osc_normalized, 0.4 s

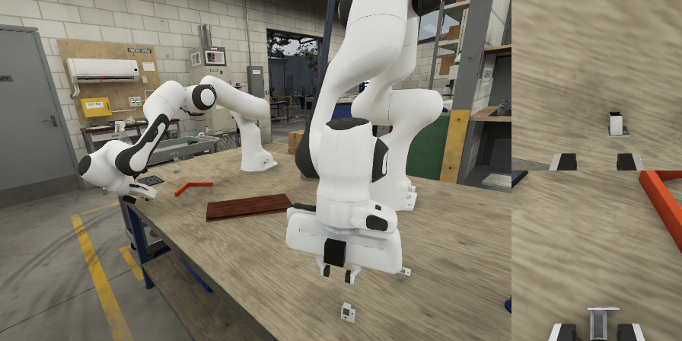R 658 -377 785, -65 -28 -70, -40 92 1, 30. L 569 472 833, 11 4 -99, -34 94 0, 30. Camera 923 667 1168, -62 -72 -30, -74 67 -7

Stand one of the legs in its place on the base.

[0.005, 0.006, -0.037, -0.005, 0.010, 0.000, 0.24, -0.002, 0.003, 0.000, 0.000, 0.000, 0.000, 0.25]
